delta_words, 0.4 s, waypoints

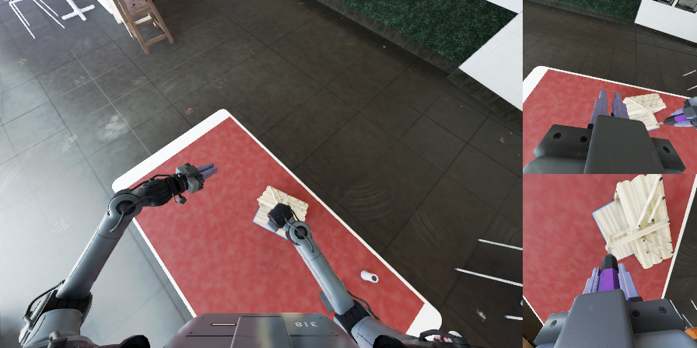R 68 818 82, 1 100 -1, 65 0 76, 31. L -190 621 264, 60 53 60, 71 0 -71, 13. Base. Head 0 69. Camera 1125, 0 93 36, 100 0 0

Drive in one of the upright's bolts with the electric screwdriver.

R down 3 near 1 tipaway 0 close 10 L right 0 B500500500 E501500
